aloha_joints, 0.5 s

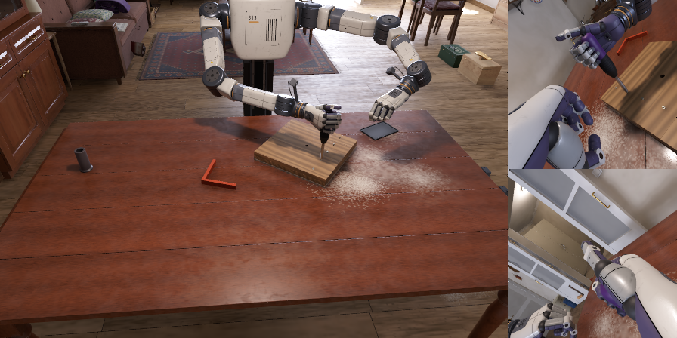R joints 58 1 -70 61 125 2 20, 665 237 241, 0 100 2, 100 0 -2, 0, tips 67 95 79, 22 47 82, 5 45 81, -11 41 79, -30 51 81. L joints 87 58 -99 60 -32 61 101, 637 373 181, 11 -24 -96, -46 85 -26, 6, tips 17 -32 107, 18 -62 107, 7 -44 75, -10 -40 66, -21 -39 60. Torso joints 671. Base. Camera 1732 -163 856, -78 6 -62, 8 100 0
[1.526, 1.015, -1.735, 1.045, -0.565, 1.059, 1.758, 0.06, 0.017, -0.032, 0.107, 0.018, -0.062, 0.107, 0.007, -0.044, 0.075, -0.010, -0.040, 0.066, -0.021, -0.039, 0.060, 1.014, 0.010, -1.218, 1.065, 2.176, 0.027, 0.348, 0.00, 0.067, 0.095, 0.079, 0.022, 0.047, 0.082, 0.005, 0.045, 0.081, -0.011, 0.041, 0.079, -0.030, 0.051, 0.081, 0.671, 0.000, 0.000, 0.000]

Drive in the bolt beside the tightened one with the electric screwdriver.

[1.526, 1.013, -1.735, 1.041, -0.564, 1.061, 1.757, 0.06, 0.017, -0.032, 0.107, 0.018, -0.063, 0.108, 0.007, -0.044, 0.075, -0.010, -0.040, 0.066, -0.021, -0.039, 0.060, 0.970, -0.013, -1.156, 1.038, 2.130, -0.011, 0.316, 0.00, 0.064, 0.096, 0.079, 0.022, 0.047, 0.078, 0.005, 0.045, 0.077, -0.011, 0.041, 0.076, -0.029, 0.051, 0.080, 0.671, 0.000, 0.000, 0.000]
